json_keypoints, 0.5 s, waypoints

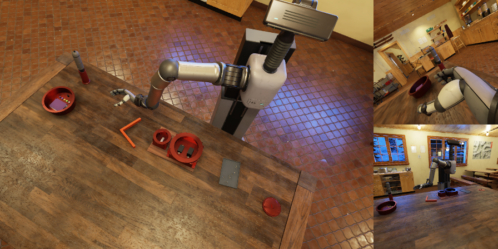R 142 -704 150, 49 -86 -16, -87 -49 0, 69, tips 13 -2 104, 18 80 105, 4 80 105, -10 81 102. Base. Camera 850 -327 1168, -52 1 -85, -14 99 10
{"arm": {"points": [83.4, -601.1, 168.3, 180.7, -682.2, 149.6, 103.0, -726.3, 149.8], "thumb": [12.8, -1.8, 104.2], "index": [17.5, 80.1, 105.4], "middle": [3.5, 80.2, 105.0], "ring": [-10.3, 80.5, 102.2]}, "base": [0.0, 0.0, 0.000]}

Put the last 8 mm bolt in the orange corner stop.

{"arm": {"points": [81.6, -603.5, 166.7, 178.9, -684.5, 147.8, 101.4, -728.5, 147.5], "thumb": [12.9, -1.0, 104.2], "index": [17.5, 79.5, 105.3], "middle": [3.6, 79.6, 105.0], "ring": [-10.2, 80.2, 101.9]}, "base": [11.0, 9.9, 0.000]}
